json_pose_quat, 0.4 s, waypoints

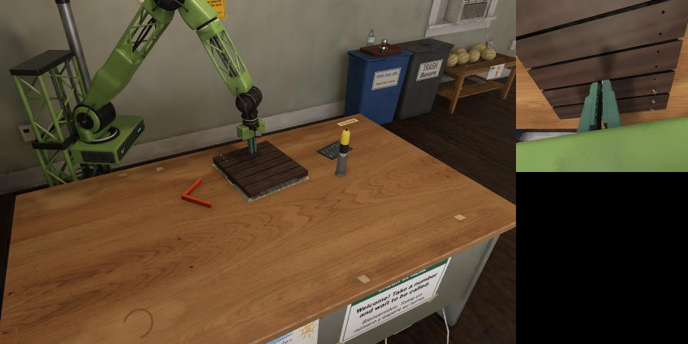R 782 -102 84, 4 2 -100, -76 -65 -5, 6. Base. Camera 927 -1421 876, -8 83 -56, 100 9 -1
{"arm": {"position": [0.782, -0.102, 0.084], "rotation": [0.019, -0.909, 0.415, -0.015], "gripper": 0.006}, "base": [0.000, 0.000, 0.000]}

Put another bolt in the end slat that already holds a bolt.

{"arm": {"position": [0.700, -0.139, 0.084], "rotation": [0.071, -0.894, 0.433, 0.088], "gripper": 0.007}}
